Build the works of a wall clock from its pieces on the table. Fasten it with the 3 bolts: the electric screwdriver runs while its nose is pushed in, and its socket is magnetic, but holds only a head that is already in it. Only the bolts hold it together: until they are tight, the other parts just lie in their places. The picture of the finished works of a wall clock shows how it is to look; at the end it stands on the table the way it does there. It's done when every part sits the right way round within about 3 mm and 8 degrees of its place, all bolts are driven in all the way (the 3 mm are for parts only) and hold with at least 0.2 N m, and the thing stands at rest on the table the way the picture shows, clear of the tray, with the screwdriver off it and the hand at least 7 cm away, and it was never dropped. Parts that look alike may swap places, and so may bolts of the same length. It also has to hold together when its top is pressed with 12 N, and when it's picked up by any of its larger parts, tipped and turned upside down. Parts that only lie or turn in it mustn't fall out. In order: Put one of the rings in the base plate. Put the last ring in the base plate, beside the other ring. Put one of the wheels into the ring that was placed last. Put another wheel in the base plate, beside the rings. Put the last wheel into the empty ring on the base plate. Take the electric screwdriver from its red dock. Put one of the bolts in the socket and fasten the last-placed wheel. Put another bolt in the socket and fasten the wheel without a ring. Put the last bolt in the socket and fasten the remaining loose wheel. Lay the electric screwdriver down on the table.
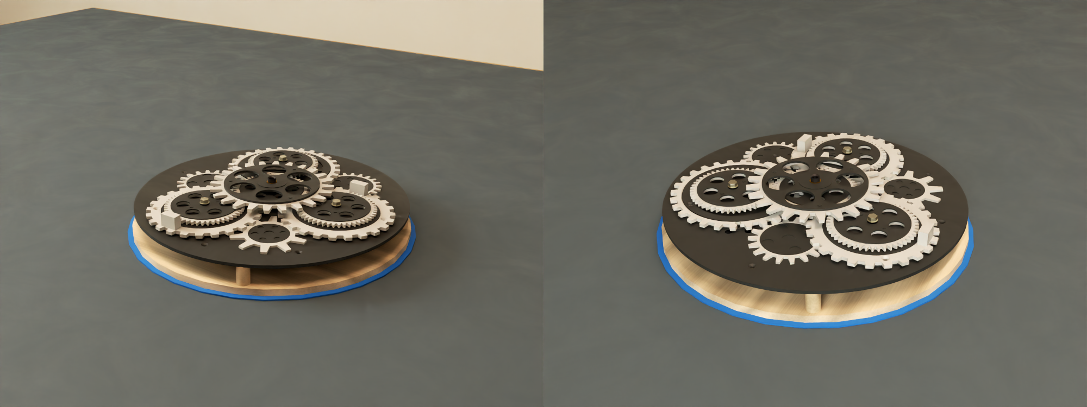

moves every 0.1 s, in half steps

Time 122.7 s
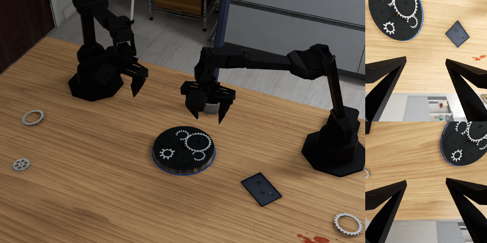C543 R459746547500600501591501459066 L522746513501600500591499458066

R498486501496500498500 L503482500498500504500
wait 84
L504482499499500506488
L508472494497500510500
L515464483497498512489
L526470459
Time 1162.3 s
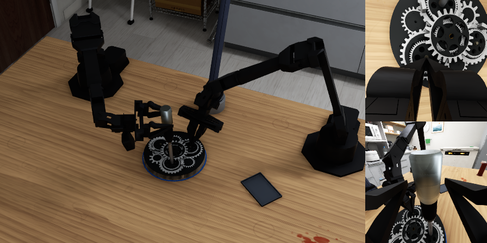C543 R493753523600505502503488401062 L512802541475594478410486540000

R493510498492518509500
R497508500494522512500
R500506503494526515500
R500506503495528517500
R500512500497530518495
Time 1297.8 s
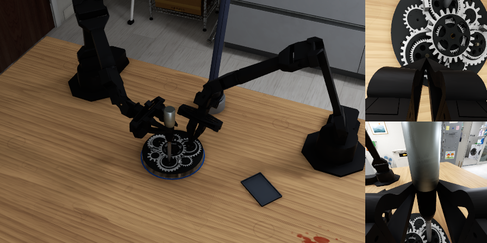C543 R493760519579508439440496420029 L511802542474594478410485541000

hold
hold
hold
hold
hold
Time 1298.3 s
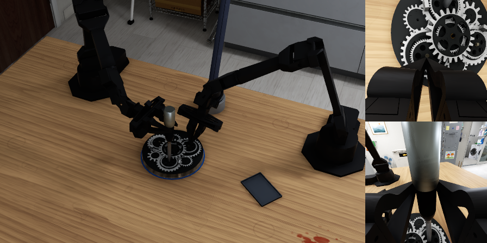C543 R493760519579508439440496420029 L511801542474594478410485541000

hold
hold
hold
hold
hold
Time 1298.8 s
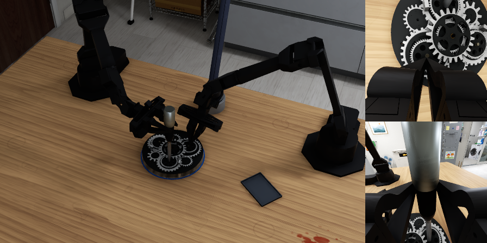C543 R493760519579508439440496420029 L511801542474594478410485541000

hold
hold
hold
hold
hold
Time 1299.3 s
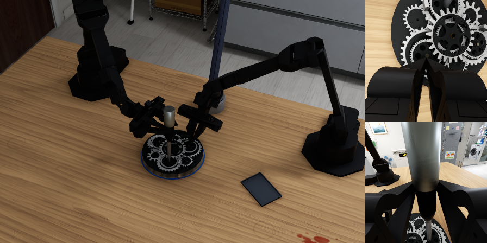C543 R493760519579508439440496420029 L511801542474594478410485541000

hold
hold
hold
hold
hold
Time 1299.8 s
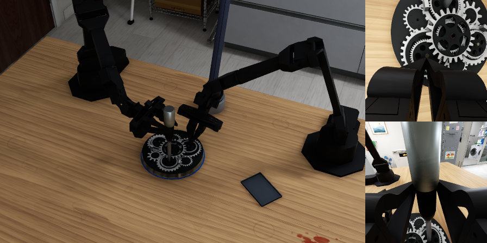C543 R493759519579508439440496420029 L511801542474594478410485541000

hold
hold
hold
hold
hold
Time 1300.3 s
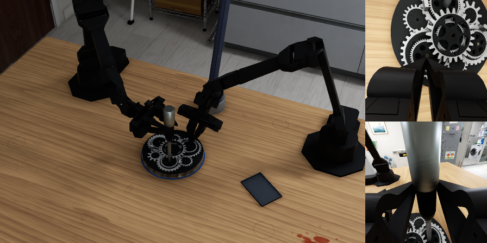C543 R493759519579508439440496420029 L511801542474594478410485541000

hold
hold
hold
hold
hold
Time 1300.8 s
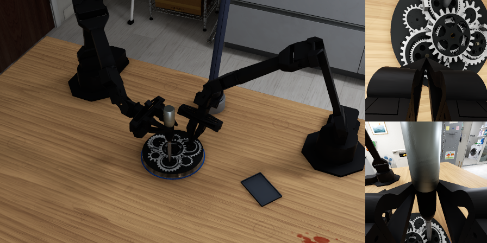C543 R493759519579508439440496420029 L511801542474594478410485541000

hold
hold
R514450514
R510458510484494500500
R505468506488496497500
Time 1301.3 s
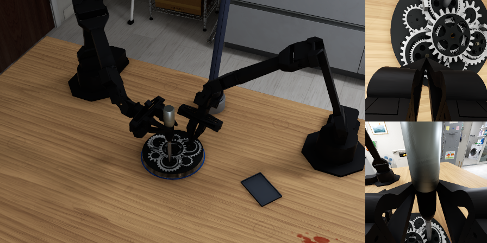C543 R493759519579508439440496420029 L511801542474594478410485541000

R498482501491496495500
R493488498494498492500
R489488499496500488500
R486486498497500487500
R486486498497502487500
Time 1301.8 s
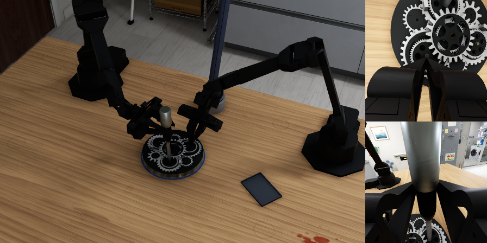C543 R491759518579504439439500420029 L511801542474594478410485541000

R489486499498502488524
R492486499
hold
R494488499499500496500
hold
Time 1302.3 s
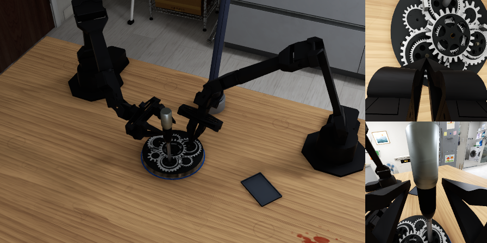C543 R490759518579501439439502421052 L511801542474594478410485541000

hold
hold
hold
hold
hold
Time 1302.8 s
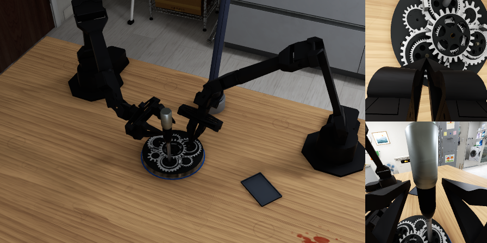C543 R489759518579501439439502421052 L511801542474594478410485541000

hold
hold
hold
hold
hold
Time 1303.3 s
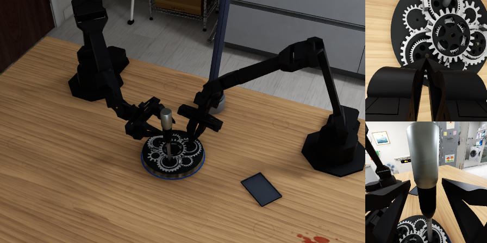C543 R489759518579501439439502421052 L511801542474594478410485541000

hold
hold
hold
hold
hold
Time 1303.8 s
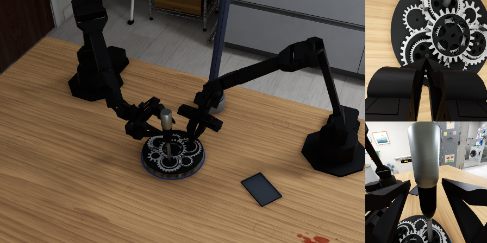C543 R489759518579501439439502421052 L511801542474594478410485541000

hold
hold
hold
hold
hold
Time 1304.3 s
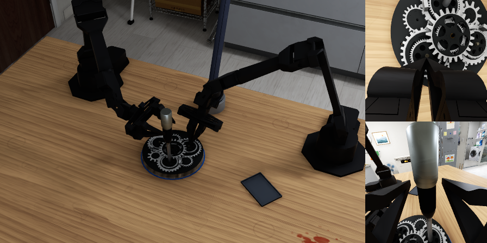C543 R489759518579501439439502421052 L511801542474594478410485541000

hold
hold
hold
hold
hold
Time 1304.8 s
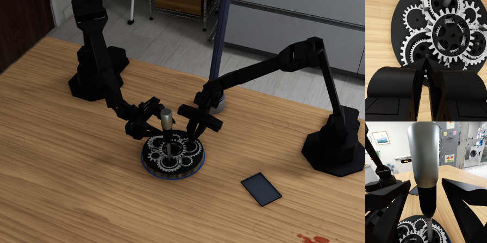C543 R489759518579501439439502421052 L511801542474594478410485541000

hold
hold
hold
hold
hold
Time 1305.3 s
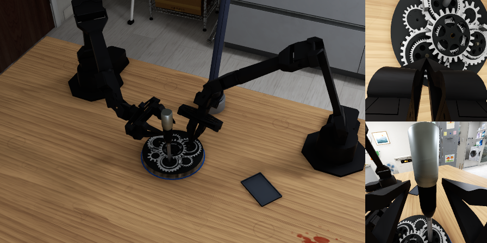C543 R489759518579501439439502421052 L511802542474594478410485541000

hold
hold
hold
hold
hold
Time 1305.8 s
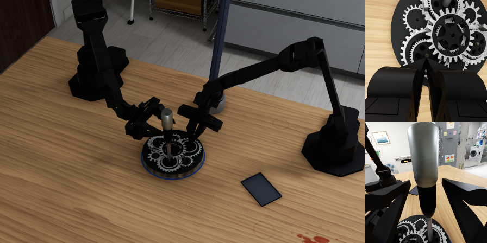C543 R489759518579501439439502421052 L511802542474594478410485541000

hold
hold
hold
hold
hold
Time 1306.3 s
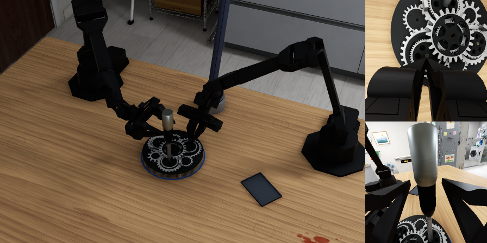C543 R489759518579501439439502421052 L511802542474594478410485541000

hold
hold
hold
hold
hold
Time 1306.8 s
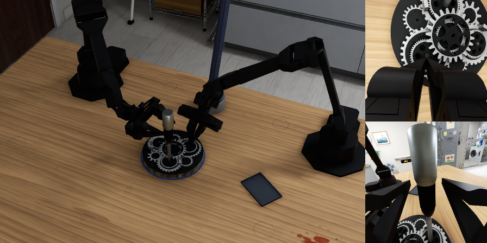C543 R489759518579501439439502421052 L511802542474594478410485541000

hold
hold
hold
hold
hold
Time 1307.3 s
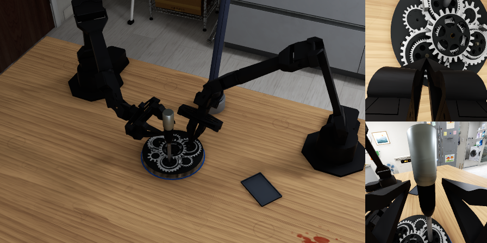C543 R489759518579501439439502421052 L511802542474594478410485541000

hold
hold
hold
hold
hold
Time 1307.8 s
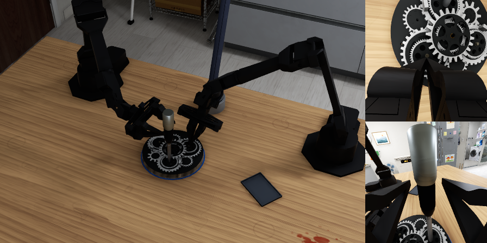C543 R489759518579501439439503421052 L511802542474594478410485541000

hold
hold
hold
hold
hold
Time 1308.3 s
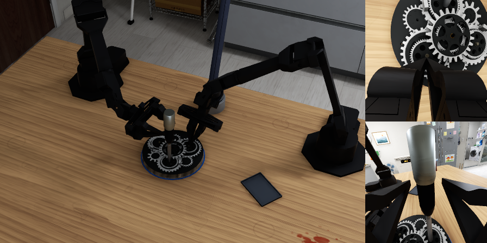C543 R489759518579501439439503421052 L511802542474594478410485541000

hold
hold
hold
hold
hold
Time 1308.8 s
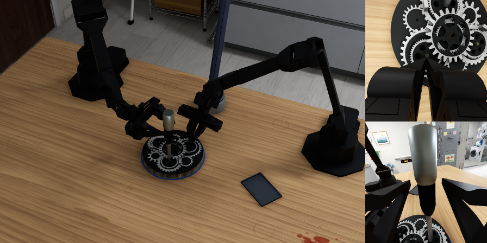C543 R489759518579501439439503421052 L511802542474594478410485541000

hold
hold
hold
hold
hold
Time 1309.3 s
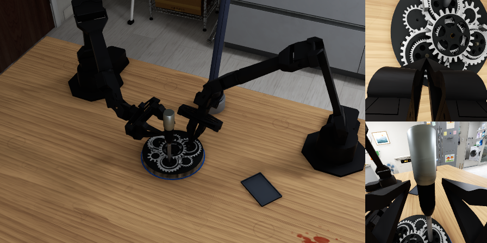C543 R489759518579501439439503421052 L511802542474594478410485541000

hold
hold
hold
hold
hold
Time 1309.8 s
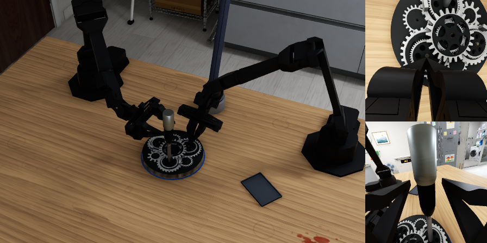C543 R489759518579501439439503421052 L511802542474594478410485541000

hold
hold
hold
hold
hold
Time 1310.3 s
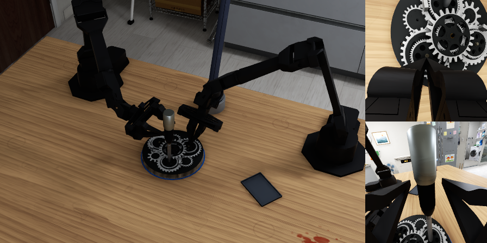C543 R489759518579501439439503421052 L511802542474594478410485541000

hold
hold
hold
hold
hold
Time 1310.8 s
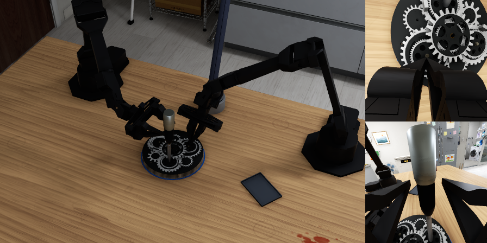C543 R489759518579501439439503421052 L511802542474594478410485541000

hold
hold
hold
hold
hold
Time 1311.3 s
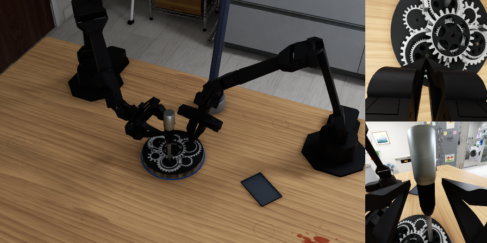C543 R489759518579501439439503421052 L511802542474594478410485541000

hold
hold
hold
hold
hold
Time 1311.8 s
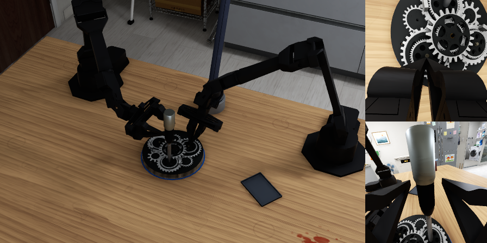C543 R489759518579501439439503421052 L511802542474594478410485541000

hold
R500488500
R502496499500500500500
R505510496504500505500
R508532494510498515500
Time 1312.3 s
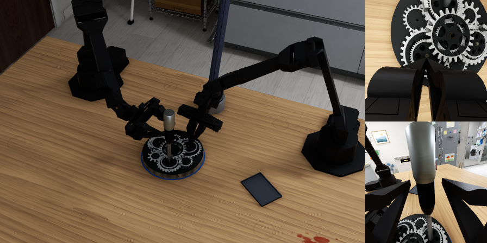C543 R489761518579503439439503421052 L511802542474594478410485541000

R512552496516498523500
R513558497518496529500
R513558500518496532486
R510558500518498532500
R508554501518502532482
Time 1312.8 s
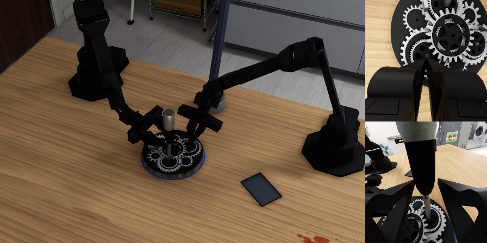C543 R491775519577528443440502420035 L511802542474594478410485541000

R507540502517506528500
R505524503516508526500
R504524502514510524500
R501526502513510523500
R502518499508508517500
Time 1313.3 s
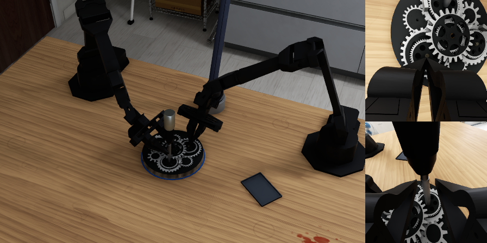C543 R491785520567549444435502424030 L511802542474594478410485541000

R503508498503504510500
R505498496499502506500
hold
hold
hold
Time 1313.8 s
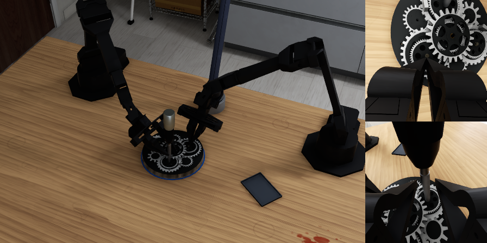C543 R491787521564553444433501425030 L511802542474594478410485541000

hold
R505486493
hold
hold
hold
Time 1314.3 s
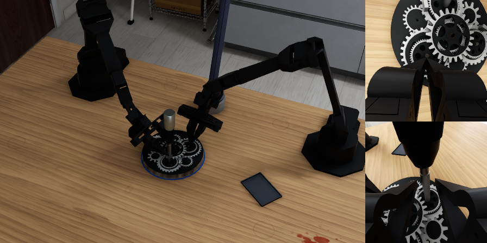C543 R491787521564553444433501425030 L511802542474594478410485541000

hold
hold
hold
hold
hold
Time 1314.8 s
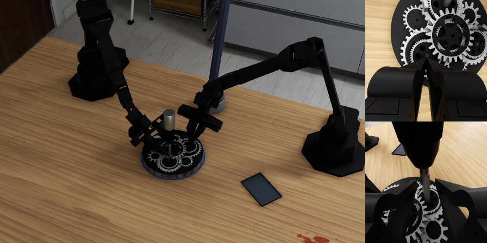C543 R491787521564553444433501425030 L511802542474594478410485541000

hold
hold
hold
hold
hold
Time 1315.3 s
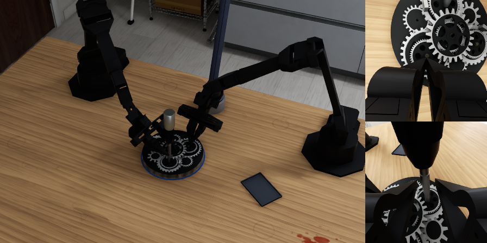C543 R491787521564553444433501425030 L511802542474594478410485541000

hold
hold
hold
hold
hold
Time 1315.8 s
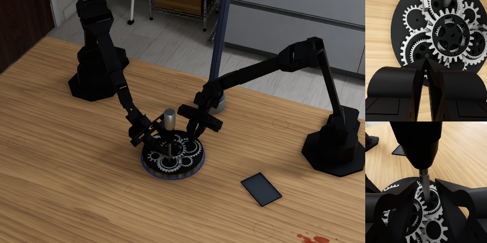C543 R491787521564553444433501425030 L511802542474594478410485541000

hold
hold
hold
hold
hold
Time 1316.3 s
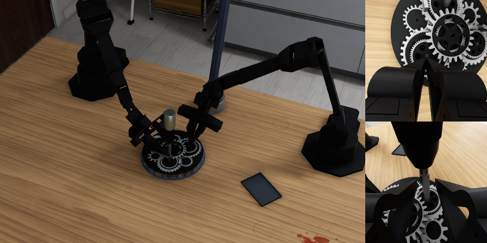C543 R491787521564553444433501425030 L511802542474594478410485541000

hold
hold
hold
hold
hold
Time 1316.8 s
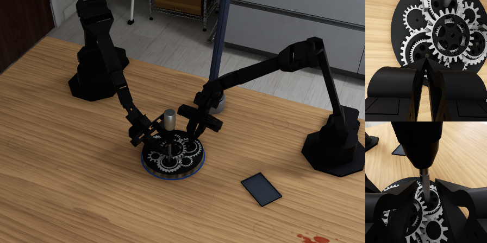C543 R491787521564553444433501425030 L511802542474594478410485541000

hold
hold
hold
hold
hold
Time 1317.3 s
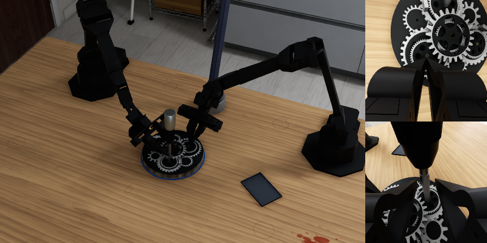C543 R491787521564553444433501425030 L511802542474594478410485541000

hold
hold
hold
hold
hold
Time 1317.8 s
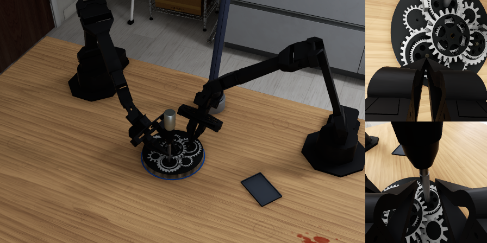C543 R491787521564553444433501425030 L511802542474594478410485541000

hold
R503484495
R502470493495500497500
R502456493493500495484
R502452493
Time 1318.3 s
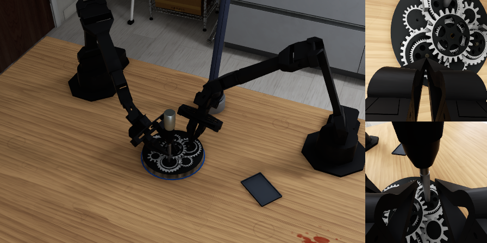C543 R491787521564553444434501425025 L511802542474594478410485541000

R502450493492498496471
hold
hold
hold
hold
